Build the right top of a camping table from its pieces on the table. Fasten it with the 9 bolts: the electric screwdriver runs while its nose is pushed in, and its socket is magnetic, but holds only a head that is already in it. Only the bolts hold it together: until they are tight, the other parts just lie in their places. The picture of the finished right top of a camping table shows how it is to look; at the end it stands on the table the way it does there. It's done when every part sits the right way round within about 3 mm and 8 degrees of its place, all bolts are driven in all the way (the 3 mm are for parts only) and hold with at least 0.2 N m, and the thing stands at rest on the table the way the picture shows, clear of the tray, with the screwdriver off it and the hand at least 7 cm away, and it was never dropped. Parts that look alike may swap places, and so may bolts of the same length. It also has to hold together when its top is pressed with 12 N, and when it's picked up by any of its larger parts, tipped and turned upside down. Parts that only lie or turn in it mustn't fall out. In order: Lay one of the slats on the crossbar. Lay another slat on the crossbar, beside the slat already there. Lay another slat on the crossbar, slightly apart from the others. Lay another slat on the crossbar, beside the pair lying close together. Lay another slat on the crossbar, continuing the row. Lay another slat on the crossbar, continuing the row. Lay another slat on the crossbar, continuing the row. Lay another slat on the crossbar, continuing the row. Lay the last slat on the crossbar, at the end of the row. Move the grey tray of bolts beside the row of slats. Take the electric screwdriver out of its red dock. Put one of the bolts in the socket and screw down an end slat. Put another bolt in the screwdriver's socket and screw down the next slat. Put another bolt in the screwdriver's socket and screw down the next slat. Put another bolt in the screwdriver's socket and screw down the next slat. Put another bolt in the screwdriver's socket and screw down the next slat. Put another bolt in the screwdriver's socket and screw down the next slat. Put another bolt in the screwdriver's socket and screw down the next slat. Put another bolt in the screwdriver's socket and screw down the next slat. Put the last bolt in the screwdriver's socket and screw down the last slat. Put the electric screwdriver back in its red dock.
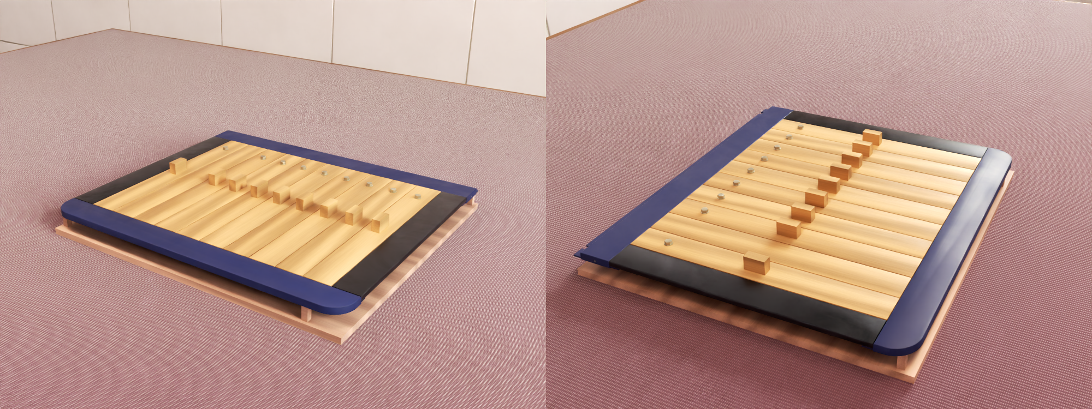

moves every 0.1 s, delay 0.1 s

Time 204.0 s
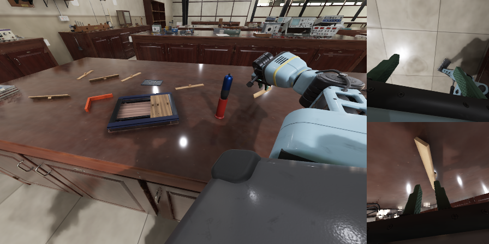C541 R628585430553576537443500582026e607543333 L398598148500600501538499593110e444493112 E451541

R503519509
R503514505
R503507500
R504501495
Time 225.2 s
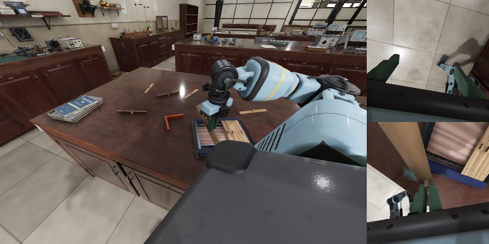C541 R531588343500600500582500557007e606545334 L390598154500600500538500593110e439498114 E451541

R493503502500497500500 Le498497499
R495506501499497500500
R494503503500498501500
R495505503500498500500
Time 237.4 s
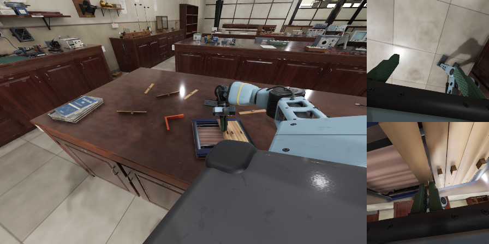C541 R560622375503576435600498502007e590558343 L390600155500600500538500593110e437499114 E451541

R500505501
R500507501501500501500
R500508500501500501500
R500506498
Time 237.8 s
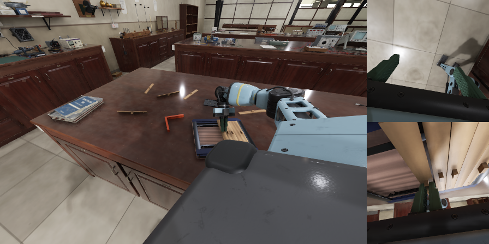C541 R560624375501577436600500502007e590558343 L390600155500600500538500593110e437499114 E451541

R500503497
hold
R500501498
hold
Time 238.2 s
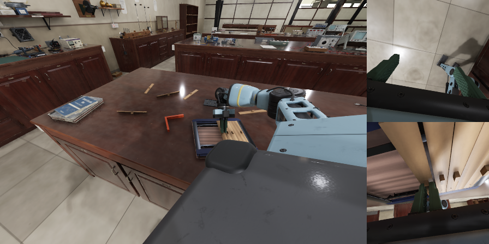C541 R560626374501577437600500502007e590558343 L390600155500600500538500593110e437499114 E451541

R500502498499500500500
R500503498498500500500
R500504499
R500503499499500500500
R501501500
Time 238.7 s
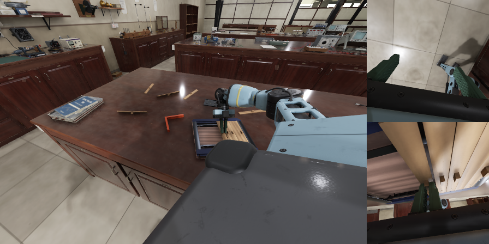C541 R560626374501576435600500502007e589559343 L390600155500600500538500593110e437499114 E451541

R502501500
R502501501
R502501501
R502501500
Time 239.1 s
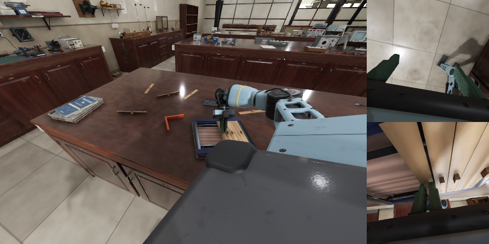C541 R560627374501576435600501502007e589559344 L390600155500600500538500593110e437499114 E451541

hold
hold
hold
hold
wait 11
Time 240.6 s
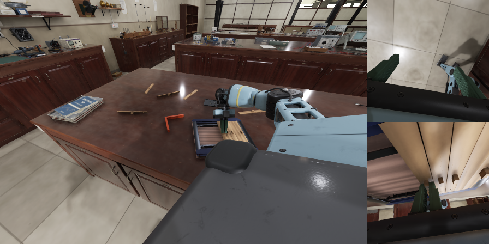C541 R561627374501576435600500502007e589559343 L390600155500600500538500593110e437499114 E451541

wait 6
R500501500500500500514
R500501500500500500509
R500500500
hold
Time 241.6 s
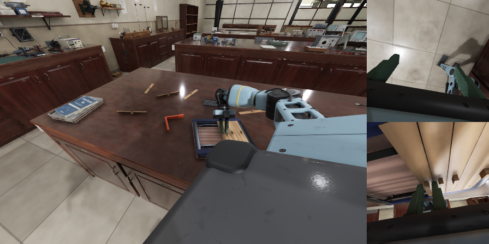C541 R561627374501576435600500502016e589559343 L390600155500600500538500593110e437499114 E451541

hold
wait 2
R500498500
R500494500
R501487501500501499500
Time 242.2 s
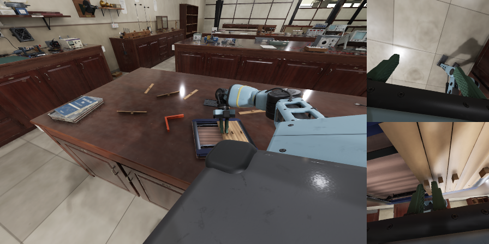C541 R561626374501576435600500502016e589559343 L390600155500600500538500593110e437499114 E451541

R503481503502504497500
R509479508506511493500
R517480514510518489520
R524482520514525485500
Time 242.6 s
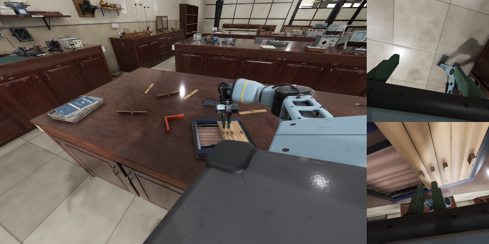C541 R564618377500580440599493490016e593555342 L390600155500600500538500593110e437499114 E451541

R528485524516531484500
R529486525516533485500
R530486526516534487500
R529485526517535489500
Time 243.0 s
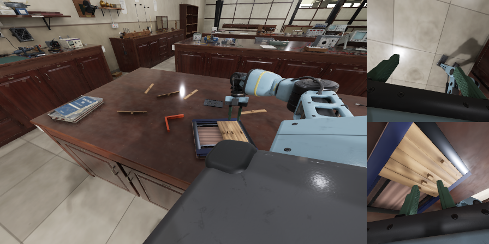C541 R576611387497592461580479444036e601548337 L390600155500600500538500593110e437499114 E451541

R530484526516536491500
R531483528516538494500e516491486
R531483528517539496500
R530484527516539498500
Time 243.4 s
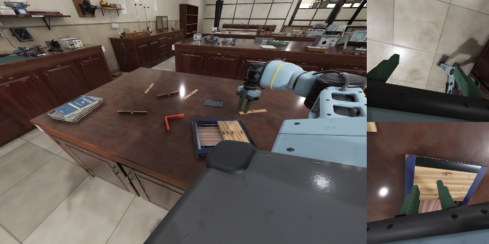C541 R590603399494599487534490407036e609541331 L390599155500600500538500593110e437498114 E451541

R530484526515538501500
R529484526514537504500e511495489
R529483526514537506500
R528483527514537508500
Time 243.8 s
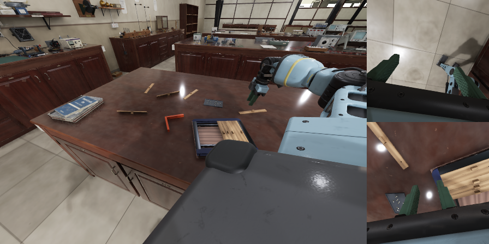C541 R602597410491599514477511403036e613540327 L389600155500600501538499593110e437500114 E451541

R530484525514536509500
R530482526514535512500
R530482526514534515500
R529482526514533517500
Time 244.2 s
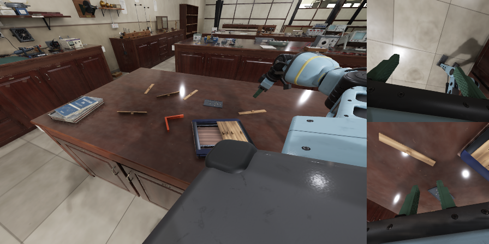C541 R615590422490592539428520433036e616538324 L389600155500600501538500593110e436500114 E451541

R528482524513532518500
R525485522511528518500
R520490518510522516500e497508504
R513497512506513510500 Le502502501
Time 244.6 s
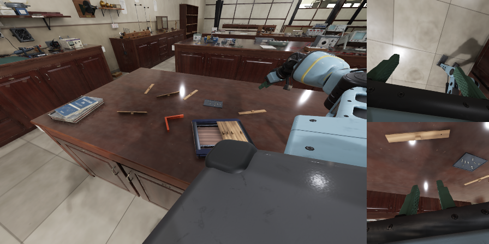C541 R627583432489580559403506475036e616539324 L390600155500600500538500593110e436499114 E451541

R507500505503506504500e500504501
R503499502502503501500
hold
hold
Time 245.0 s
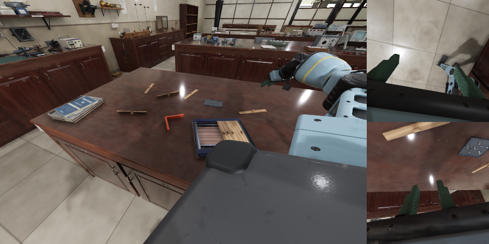C541 R630582434490576564401500485036e616540324 L390599155500600500538500593110e437499114 E451541

hold
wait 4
R500502500 L500501500
R500507500 L500506500
R500512500 L500513500e499510503
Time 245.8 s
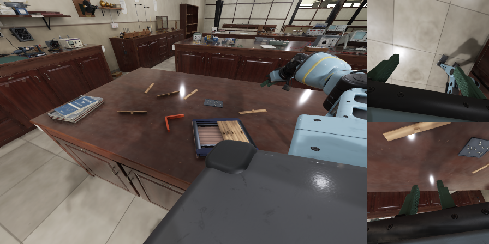C541 R630582434490576564401500485036e616540324 L390600155500600500538500593110e437499114 E451541

R499518500e495507503 L501519500e501517504
R500523500499500500500e494509503 L501523500500500499500e502521505
R501526500e494514503 L500525500e501523506
R499530501e495520502 L499530500e500526506
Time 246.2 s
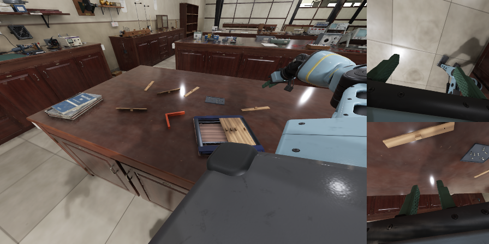C541 R632583432491577563401501485036e617535323 L392600153501600500538499593110e438497113 E451541

R499533501e495523502 L500533500e501529507
R500534500e494525502 L500534500e503531509
R500533500e493526502 L499533501e505531511
R499532500e492526502 L500533501e507531513
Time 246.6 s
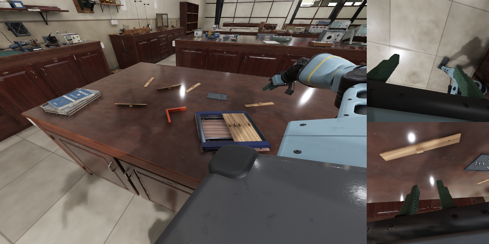C541 R634587430490577563401500485036e617534322 L394604151501600501538499593110e438497112 E451541

R499529499e491523502 L500530501e510530515
R500525499e490520502 L499525500e513527516
R501520499501500500500e490517502 L499520500e515523517
R500513499e490513501 L499514500e516518516
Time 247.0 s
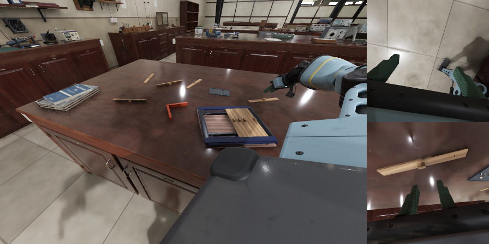C541 R636589429490577563401500484036e618533321 L396607149500600501538499593110e438498111 E451541

R500507499e491508501 L500508501500500500500e516513514
Re492503501 Le514507512
Le510504508
hold
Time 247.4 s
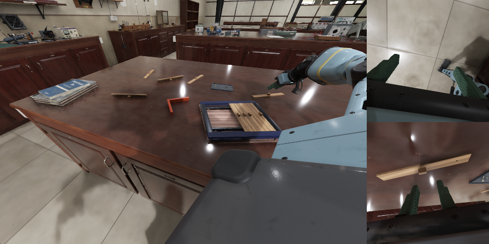C541 R638582426490577563401501485036e618526320 L398599148500600501538499593110e443492112 E451541

hold
L499501499
hold
hold
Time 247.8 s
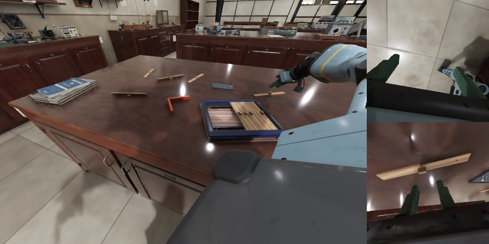C541 R638580426490577564401500484036e618525320 L398598147500600501538499593110e444491113 E451541

hold
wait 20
R500502501
R501507503
R502514505
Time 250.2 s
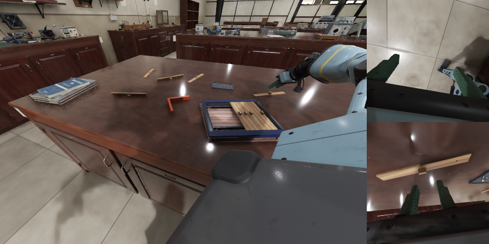C541 R639581426490577564401500484036e618526320 L398598147500600501538499593110e444492113 E451541

R503521507
R504523508501499501500
R502518506
R501510502500500500500
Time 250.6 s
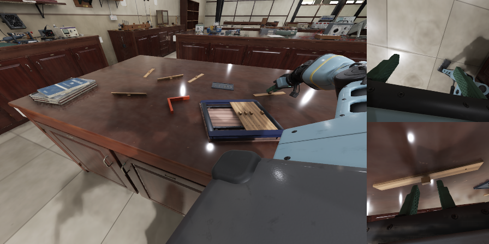C541 R640590429489576564401499484036e616533324 L398598147501600501538499593110e444492113 E451541

R501504500
L500500500
hold
R499500500500500500464
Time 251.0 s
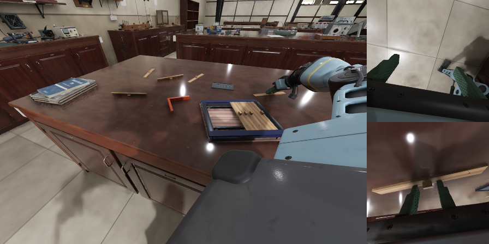C541 R640591430489576564401500484036e615535325 L398598147500600501538499593110e444492113 E451541

hold
R500500500
hold
hold
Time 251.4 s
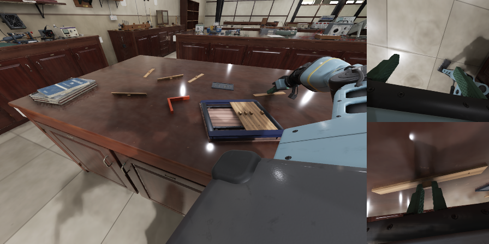C541 R640591430489576564401500484017e615535325 L398598147500600501538499593110e444492113 E451541

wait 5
R500497500
R500492500
R501487500
R501485500
R501488500
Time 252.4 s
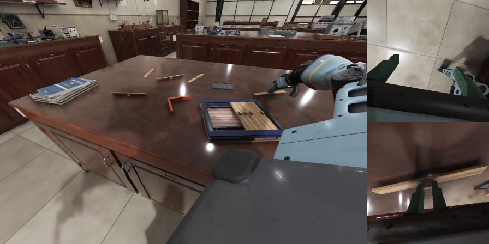C541 R640588430489576564401500484017e615534325 L398598147500600501538499593110e444492113 E451541

R500494500
hold
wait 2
R500499500 L500499500
R500495500e499493500 L500495500500500501500
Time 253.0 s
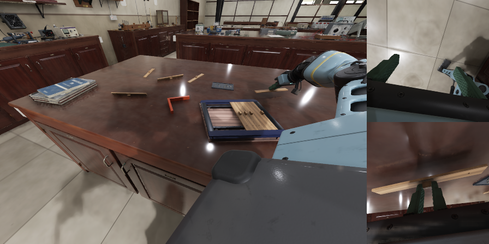C541 R640585430489576564401500484017e615533324 L398598147500600501538499593110e444492113 E451541

R500489500 L500489500e501490498
R500483500e500481500 L500484500e500486496
R500478500e500477500 L500479500e500482496
R500473500e501474499 L500474500e500477495
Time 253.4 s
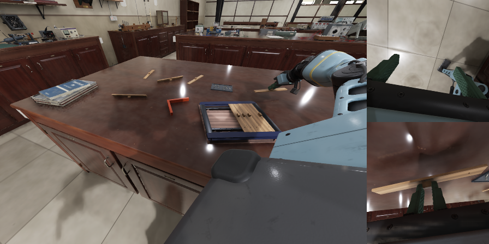C541 R639585431489576564401500484017e614532325 L397598148499600501538500593110e444492113 E451541

R500470500e502471499 L500470500e501474495
R500468500e502468499 L500468500e500472493
R500467500e502467499 L500467500e498470492
R500466500e503467499 L500466500e496468490
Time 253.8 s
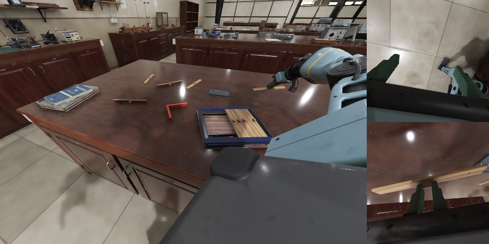C541 R637582432489576564401500484017e612530327 L395595150500600501538500593110e443492114 E451541

R500467501e504467499 L500467500e494468488
R500470501e505469500 L500469500e491469486
R500474501e506472500 L500473499e489471485
R500479501e506475500 L501479499e487473485
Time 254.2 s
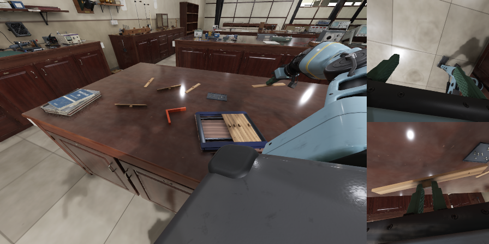C541 R635578434490576564401500484017e610528328 L393591152500600500538500593110e444492115 E451541

R501485501e505480501 L501485500e486478486
R501492501e505487501 L501491500e486484487
Re504493501 L501497499500500500500e487490490
hold
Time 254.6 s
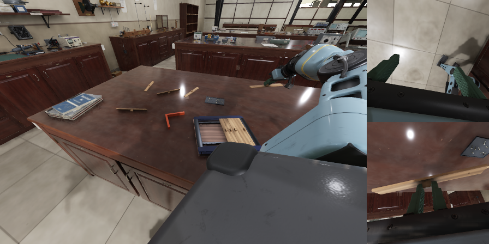C541 R633581436489576564401500484017e608530330 L391594154500600500538500593110e441495115 E451541

hold
hold
hold
hold
